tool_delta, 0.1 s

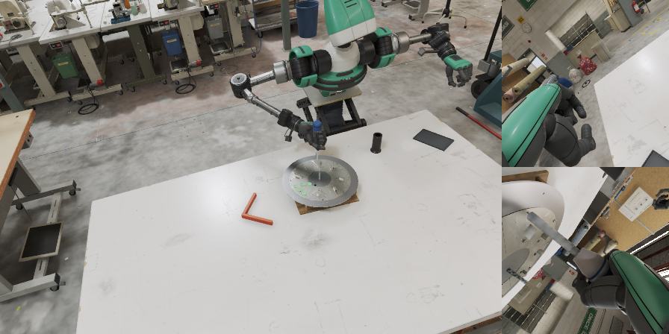R 175 891 1100, 17 10 -98, 97 13 18, 0, tips 35 64 102, 20 37 69, 5 36 69, -9 32 64, -22 30 62. L 755 794 1280, 11 91 -41, -23 42 87, 2, tips 17 -34 106, 18 -60 108, 7 -43 74, -10 -40 66, -21 -39 59. Base. Camera 1064, -8 66 75, 99 13 0

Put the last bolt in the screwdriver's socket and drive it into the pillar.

R504501500500499500500t499502499i501506487m500507488r499510492l500509487 L501499501500500500501t500500500i500500500m500500500r500499500l500500500
